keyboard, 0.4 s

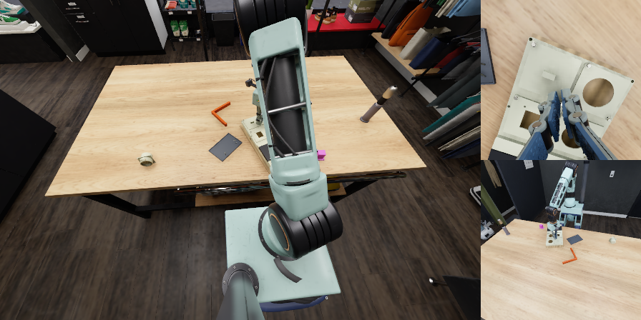R 96 593 573, 0 100 -1, 46 1 89, 6. Base. Camera 1427, 0 86 50, 100 0 0

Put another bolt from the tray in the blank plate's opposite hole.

> a1 r1 s2 x6
